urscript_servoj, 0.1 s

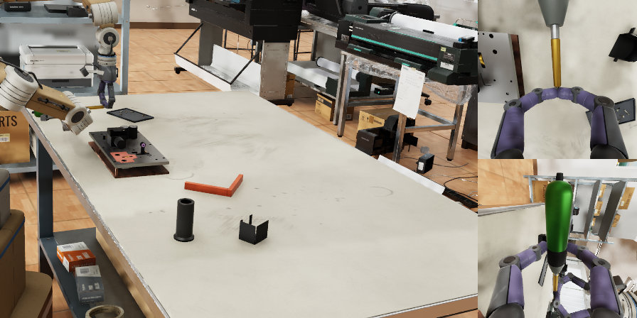R joints 58 9 -93 65 -24 45 36, 301 117 852, -38 91 -16, -8 13 99, 27, tips 0 -23 145, 0 21 146. L joints 101 19 -114 89 -69 9 100, 424 195 847, 0 0 -100, -50 87 0, 0, tips 0 7 129, 0 -6 130. Torso joints 471. Base. Camera 765 -1979 1457, 5 94 -33, 100 -2 8
servoj([1.0092, 0.1552, -1.6286, 1.1299, -0.4195, 0.7855, 0.6340]) # right
rq_move(201) # right
set_thumb([0.000, -0.023, 0.145]) # right
set_index([0.000, 0.021, 0.146]) # right
servoj([1.7618, 0.3307, -1.9905, 1.5479, -1.2049, 0.1585, 1.7400]) # left
rq_move(255) # left
set_thumb([0.000, 0.007, 0.129]) # left
set_index([0.000, -0.006, 0.130]) # left
set_torso([0.471])
set_base([0.000, 0.000, 0.0000])

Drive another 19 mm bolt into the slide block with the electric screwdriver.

servoj([1.0188, 0.1602, -1.6300, 1.1473, -0.4250, 0.7639, 0.6375]) # right
rq_move(231) # right
set_thumb([0.000, 0.006, 0.132]) # right
set_index([0.000, -0.017, 0.126]) # right
servoj([1.7598, 0.3333, -1.9867, 1.5631, -1.2062, 0.1524, 1.7515]) # left
set_thumb([0.000, 0.004, 0.128]) # left
set_index([0.000, -0.001, 0.127]) # left
